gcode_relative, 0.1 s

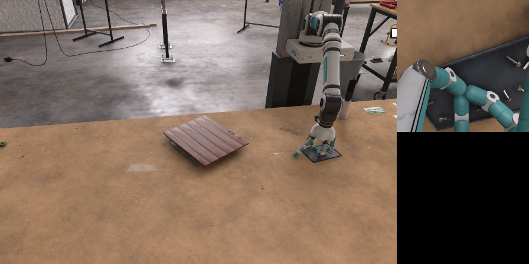R 713 -214 2, -2 -1 -100, 90 44 -2, 2, tips 0 -8 132, 106 -34 135, 7 6 131, -7 7 131, -106 -34 135. Base. Camera 1743 -894 864, -82 11 -56, 14 99 0

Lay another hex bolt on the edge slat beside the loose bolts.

G91 G1 X-0.1 Y0.0 Z0.5 A0.0 B0.0 C0.0 S0.0
M100 (middle) -1.3 1.2 0.1
M100 (little) 1.8 0.1 0.5
